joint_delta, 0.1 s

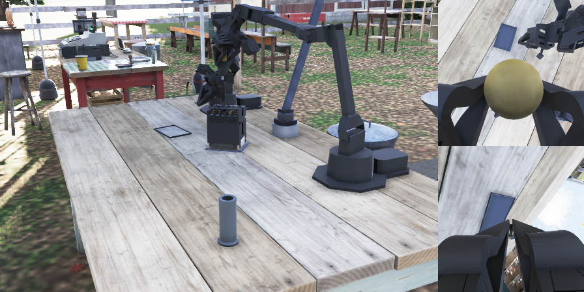R joints 75 -1 126 -59 57 -14, 287 -176 120, 74 1 -67, 55 57 62, 4. L joints 67 14 63 0 74 0, 259 -12 296, 18 -45 -87, -92 -39 1, 35. Camera 897 1484 525, -36 -88 -31, -92 39 -2

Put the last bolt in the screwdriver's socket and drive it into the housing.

R567500518413506433496 L500500500500500500490
